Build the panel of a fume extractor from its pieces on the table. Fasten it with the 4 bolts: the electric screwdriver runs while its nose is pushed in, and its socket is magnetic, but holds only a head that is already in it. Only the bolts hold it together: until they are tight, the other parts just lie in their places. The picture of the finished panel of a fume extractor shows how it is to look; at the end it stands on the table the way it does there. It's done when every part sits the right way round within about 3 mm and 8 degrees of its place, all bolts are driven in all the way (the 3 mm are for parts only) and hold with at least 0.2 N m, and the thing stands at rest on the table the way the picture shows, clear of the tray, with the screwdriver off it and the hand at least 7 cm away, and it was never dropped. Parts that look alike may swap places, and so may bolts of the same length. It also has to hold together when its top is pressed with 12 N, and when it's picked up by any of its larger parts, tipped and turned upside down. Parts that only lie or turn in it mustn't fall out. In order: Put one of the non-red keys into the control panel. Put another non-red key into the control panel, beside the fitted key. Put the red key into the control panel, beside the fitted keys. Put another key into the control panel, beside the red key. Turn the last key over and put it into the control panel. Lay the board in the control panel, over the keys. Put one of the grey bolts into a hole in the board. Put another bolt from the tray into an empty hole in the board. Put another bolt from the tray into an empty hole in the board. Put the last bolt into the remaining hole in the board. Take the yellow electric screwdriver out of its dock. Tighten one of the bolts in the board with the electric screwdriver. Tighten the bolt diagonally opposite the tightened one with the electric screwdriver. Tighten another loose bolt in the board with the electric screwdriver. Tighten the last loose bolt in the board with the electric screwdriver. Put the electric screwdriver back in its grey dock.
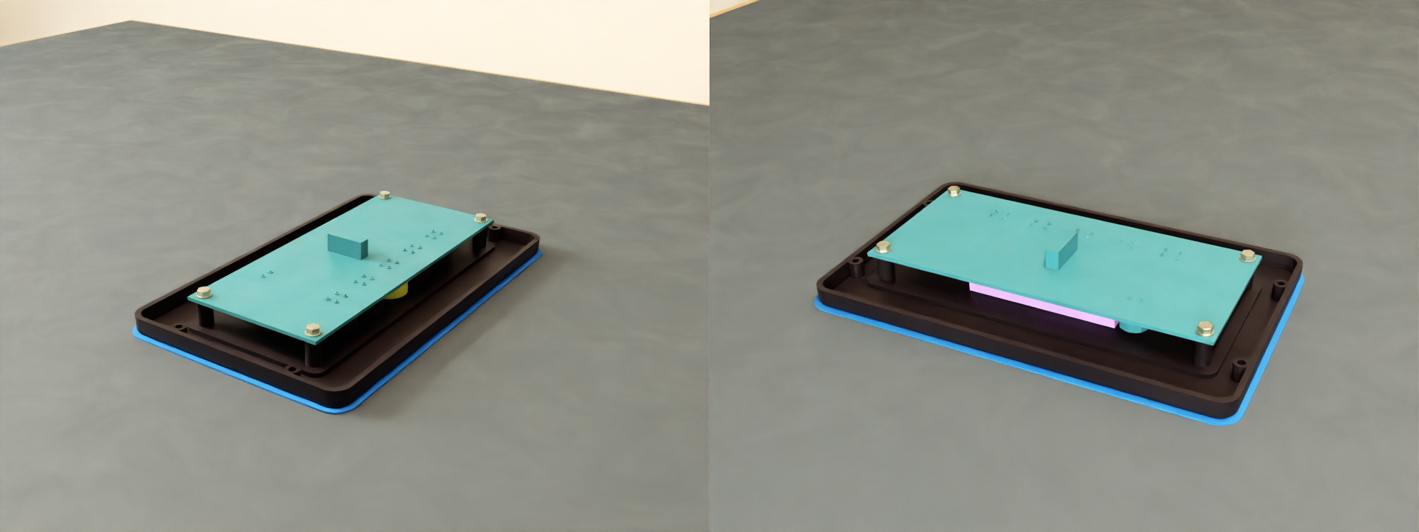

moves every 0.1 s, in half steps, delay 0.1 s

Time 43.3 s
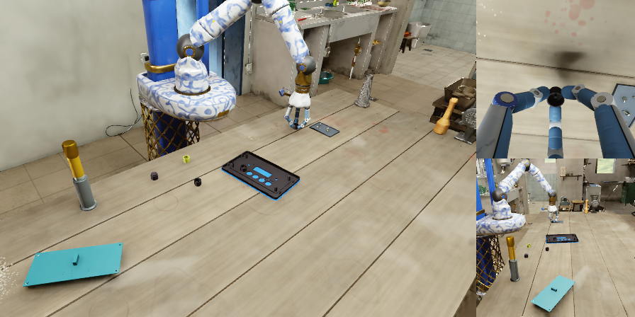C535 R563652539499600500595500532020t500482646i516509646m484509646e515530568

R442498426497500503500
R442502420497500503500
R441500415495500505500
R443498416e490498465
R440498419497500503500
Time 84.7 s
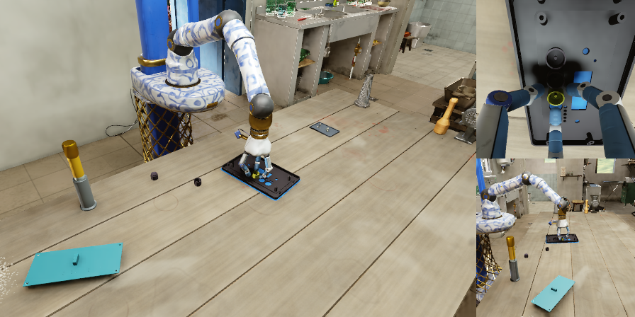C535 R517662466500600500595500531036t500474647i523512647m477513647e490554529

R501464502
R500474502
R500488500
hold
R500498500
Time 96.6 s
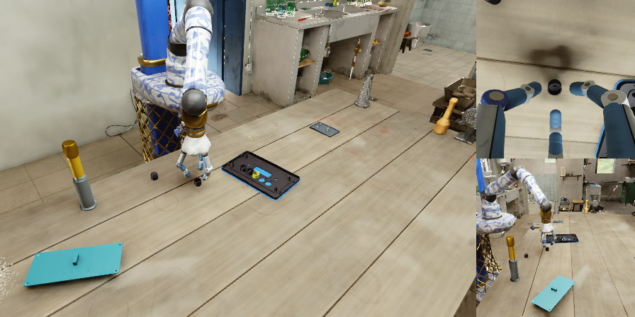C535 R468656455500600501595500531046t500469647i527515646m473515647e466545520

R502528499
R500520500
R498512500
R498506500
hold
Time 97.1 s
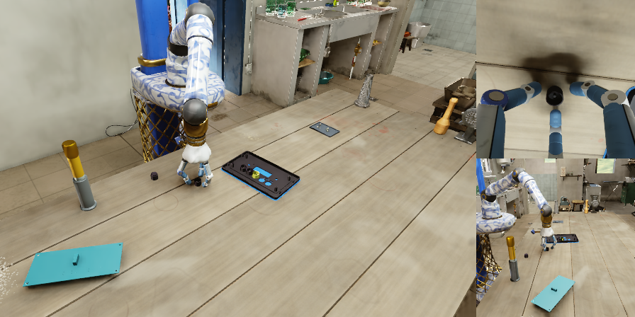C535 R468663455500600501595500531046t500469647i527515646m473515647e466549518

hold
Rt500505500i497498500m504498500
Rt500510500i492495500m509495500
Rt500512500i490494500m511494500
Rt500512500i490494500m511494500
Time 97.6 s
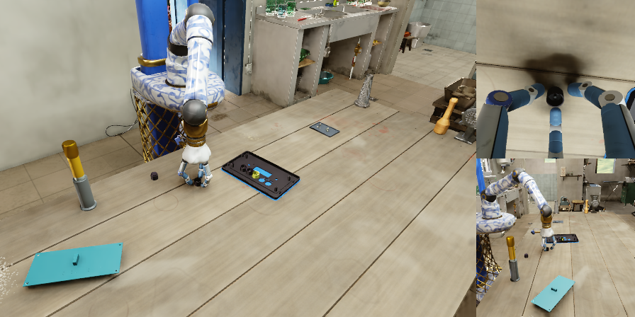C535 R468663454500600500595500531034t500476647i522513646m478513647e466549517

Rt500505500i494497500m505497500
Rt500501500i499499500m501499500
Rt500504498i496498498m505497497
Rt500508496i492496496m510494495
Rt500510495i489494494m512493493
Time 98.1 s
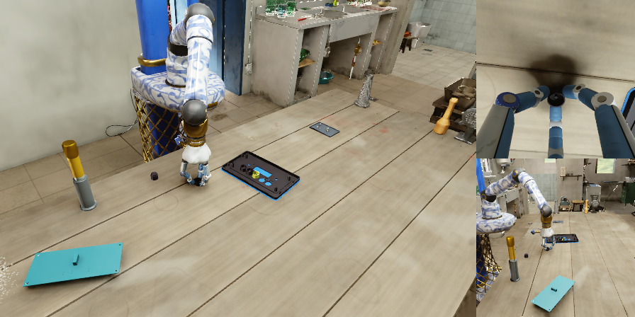C535 R468663454500600500595500531021t500482647i517510647m484509647e466549518

hold
hold
hold
Rm511494495
hold
hold
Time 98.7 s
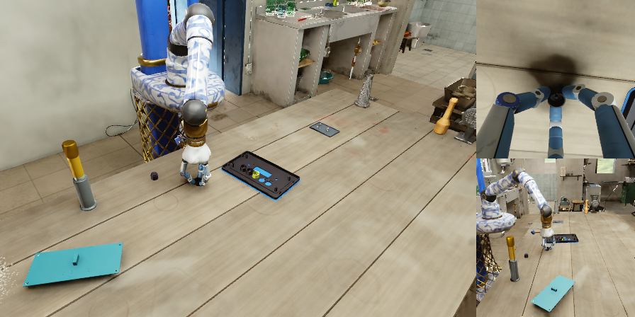C535 R468663454500600500595500531020t500483646i516509646m485509646e466549518

hold
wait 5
R500494500
R500488500
R500476502
R500464502
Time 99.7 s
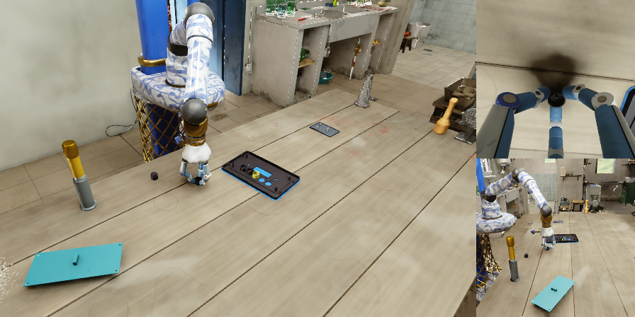C535 R468662454500600500595500531020t500483646i516509646m485509647e466548518

R508458502
R524456502
R546464505498500501500
R568476509497500503500
R581490514497500505500
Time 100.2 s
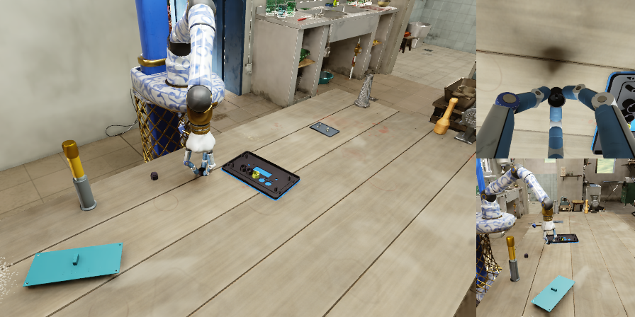C535 R471653455500600500595500531020t500483646i516509646m485509647e468542522

R593496515495500505500e559508527
R599498514495500505500
R602500513495500505500
R602502513495498505500
R602504513495500505500
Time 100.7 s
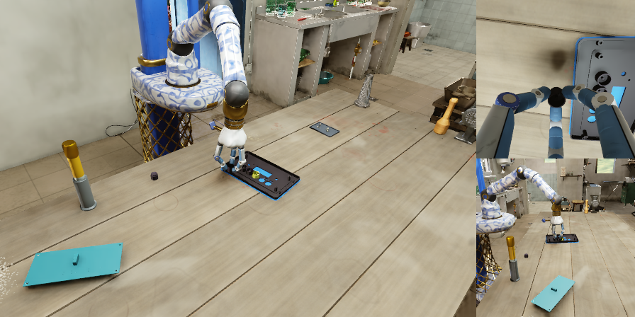C535 R498651459495600495595506531020t500483646i516509646m485509647e483545529

R594504511495500503500
R578504509495500503500
R560502509496500501500i489494494
R542500506496500501500
R524498504t500508497
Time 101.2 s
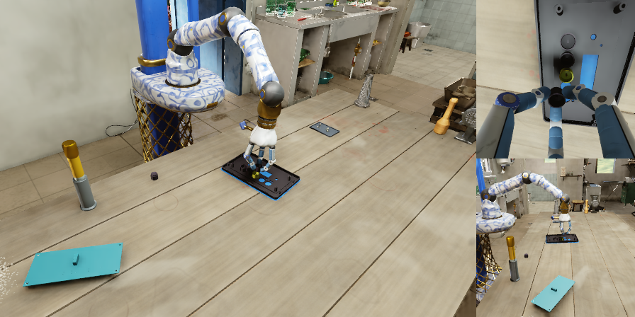C535 R519652461491599491594511531020t500484646i516509646m485509647e494554533

hold
hold
Ri490494495m512494494
hold
hold
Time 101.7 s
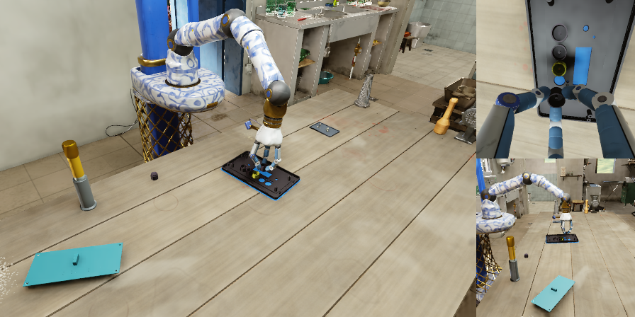C535 R523651462491599490594512531020t500483647i516509646m484509647e495555534

hold
hold
Ri489495495
Rm511493494
hold
hold
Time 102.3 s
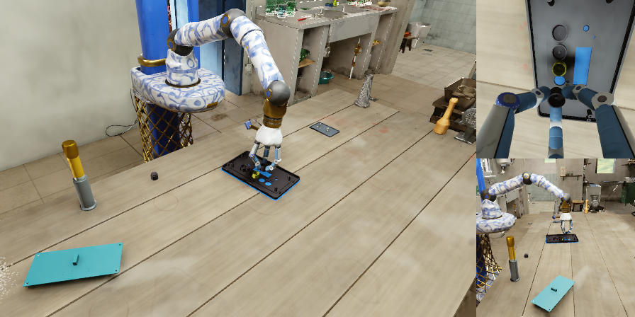C535 R523651462491599490594512531020t500483647i516509646m485509646e495555534

hold
hold
Ri490494495m512494494
hold
hold
hold
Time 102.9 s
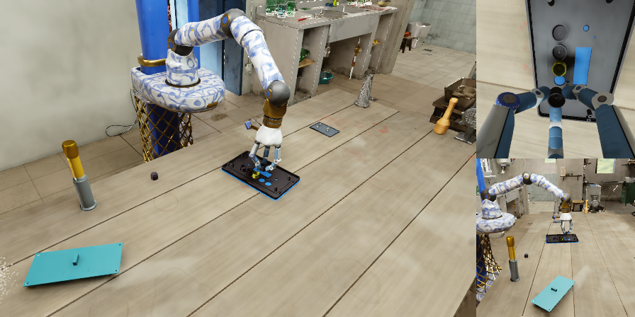C535 R523651462491599490594512531020t500483647i516509646m485509646e495555534

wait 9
Rm511494495
hold
hold
hold
Rt500509496
hold
hold
hold
Ri490495495
hold
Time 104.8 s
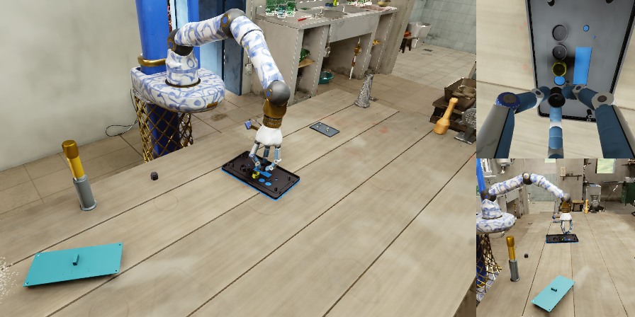C535 R523651462491599490594512531020t500483647i516509646m485509647e495555534

hold
hold
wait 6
R500504500
R500510500
R498520500
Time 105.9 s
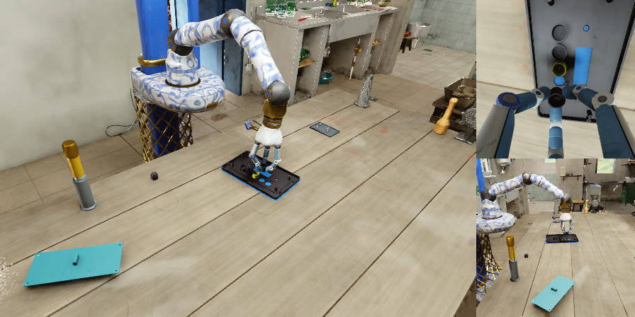C535 R523652462491599490594512531020t500483646i516509646m485509647e495555534

R498532500
R498534500
R500526500
R502516500
R501510502e507510504
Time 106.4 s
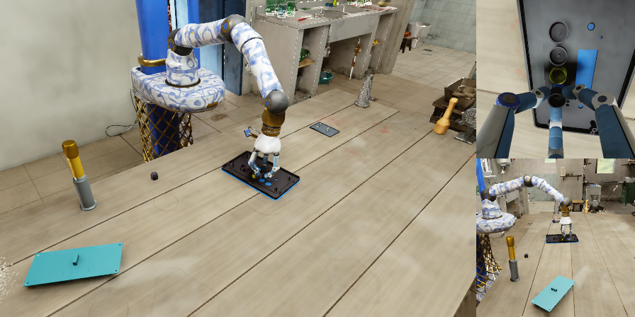C535 R523659462491599490594512531020t500483646i516509646m485509647e496559532

R500508502
R500508500
R500506498
R500504500
R501502502m512494494
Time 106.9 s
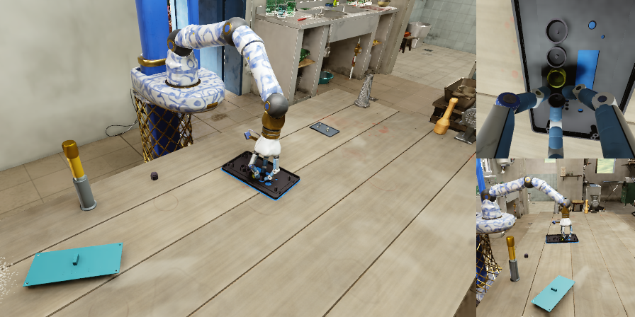C535 R523662462491599490594512531020t500483646i516509646m485509647e497561533

hold
R503500503
hold
R500500500502500499500
R498500500505500495500
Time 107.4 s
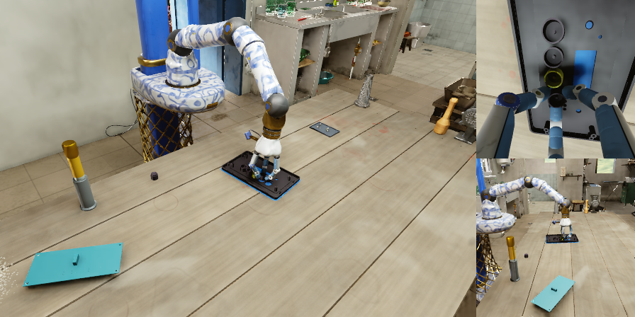C535 R524662462491599490594512531020t500484646i516509646m485510647e497561533

R499500498508500492500
R499500498510500492500m511493494
R495502497510500492500
R497502497508500492500
R497502497508500494500
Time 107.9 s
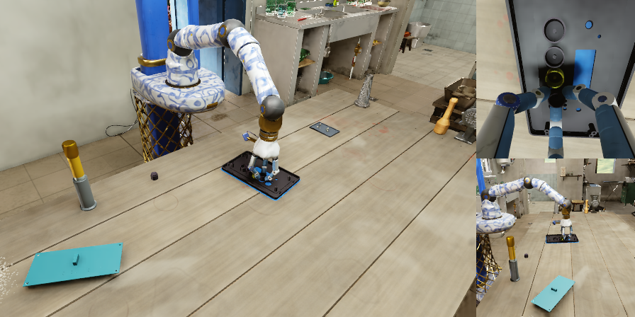C535 R523662462497600498595503531020t500484646i516509646m485509646e493562529

R497504497
R498504500502500499500
R500504502500500498500i489495496m511494495
hold
hold
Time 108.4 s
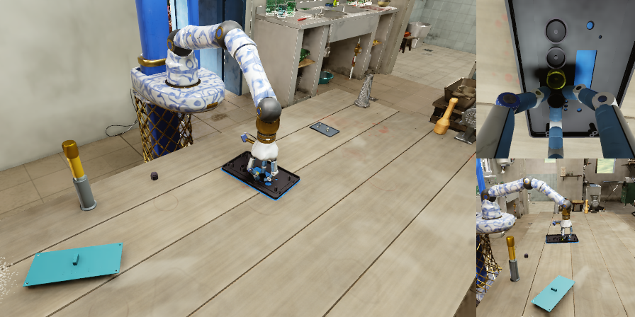C535 R523663462500600500595500531019t500483646i516509646m485509646e491563527

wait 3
Ri490495495
hold
hold
R500502500
R502498500
R502496499
R502498500
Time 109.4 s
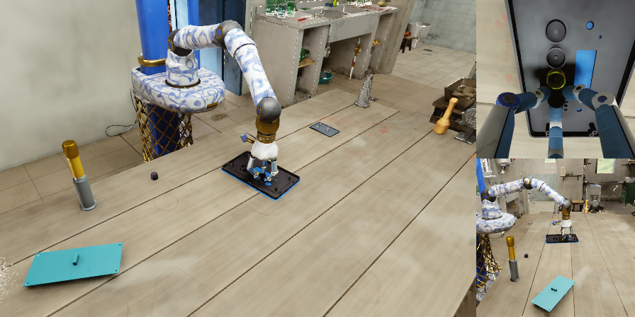C535 R523662462500600501595500531020t500484646i516509646m485509646e491562527

hold
R500498502
R500498502
hold
R498498501
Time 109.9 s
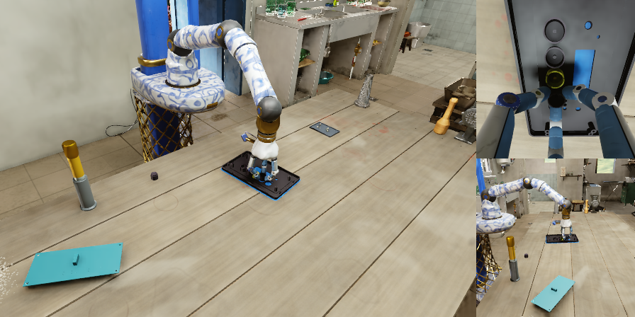C535 R523662462500600501595500531020t500484646i516510646m485509647e491562527

R496498499
hold
hold
R499500498
hold
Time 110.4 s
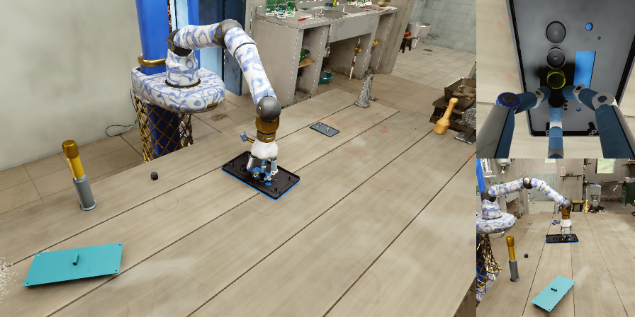C535 R523662462500600501595500531020t500484646i516510646m485509647e491562527

R500500498
Rm512495495
hold
R502500500
Rm512494494
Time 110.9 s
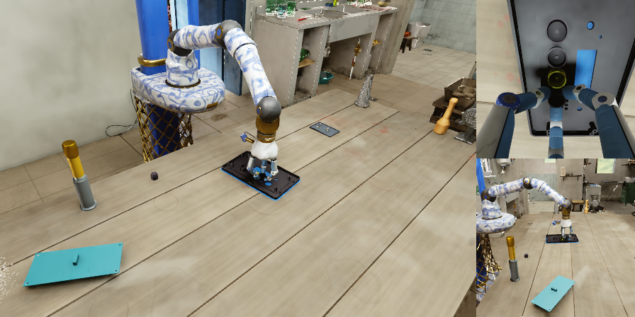C535 R523662461500600500595500531020t500484646i516510646m485510647e491562526

R500502502
R497504503
R500506502
hold
R500504502
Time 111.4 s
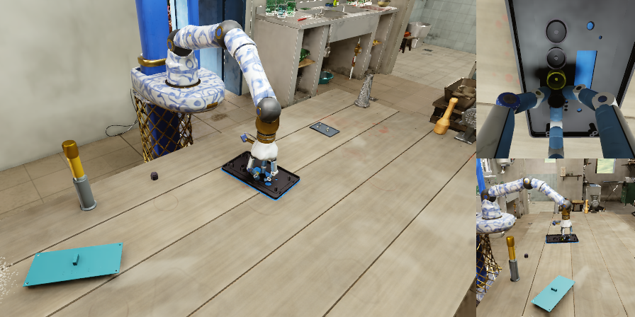C535 R523663462500600500595500531020t500484646i516510646m485510647e491562527

hold
Rm511493494
Ri490495496
hold
Rm512494494
hold
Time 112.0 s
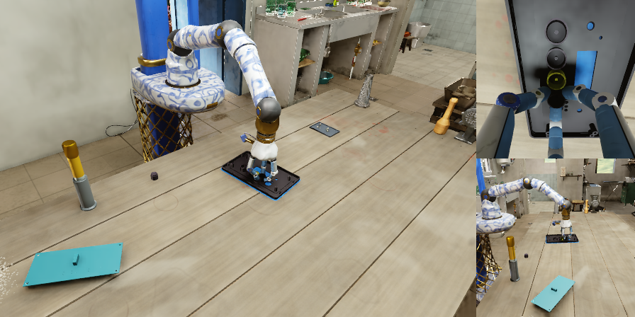C535 R523663462500600500595500531019t500484646i516510646m484509646e491562527

Rt500507497i493496497m510496496
Rt500503499i497498499m504498499
Rt500499500i501500500m499500500
Rt500499500i501501500m499500500
Rt500498500i502501500m499501500
Ri502502500m499501499
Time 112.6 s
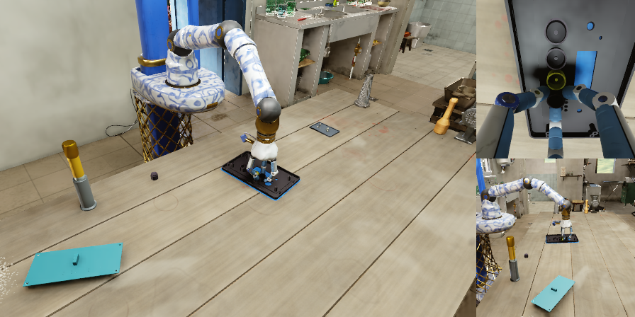C535 R523663462500600500595500531023t500482647i517510646m482510647e491562527

Rt500494499i505503500m496503499
Rt500493499m495503499
R500500500t500495500i503501501
Rm498501501
R500498500i501500501
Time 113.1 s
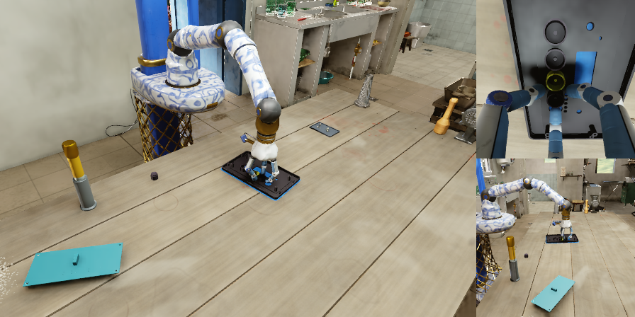C535 R523663462500600501595500531034t500475646i521513646m478513646e491562527

R500492500
R500482500
R500472500
R498464500
R498466500
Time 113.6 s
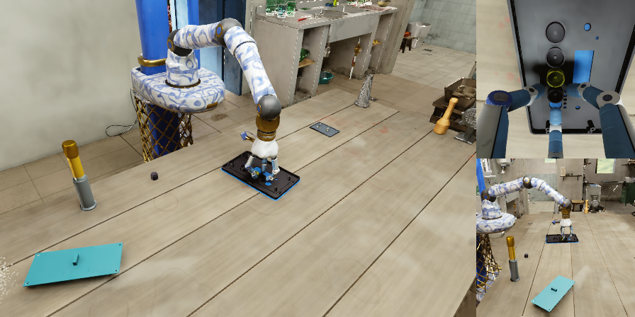C535 R523661462500600500595500531036t500474647i522513647m477513647e491560527

R500474500
R500484498
hold
R500500500
hold
